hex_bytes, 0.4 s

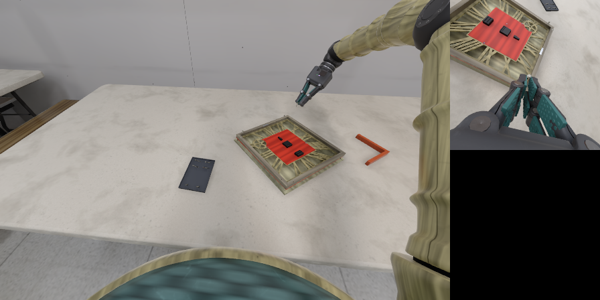R 352 379 709, -52 80 -29, -63 -13 77, 6. Base. Head 6 44. Camera 1263, 0 70 71, 100 0 0

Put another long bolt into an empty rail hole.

6D47C87B679A885A4BFFB800800800800800
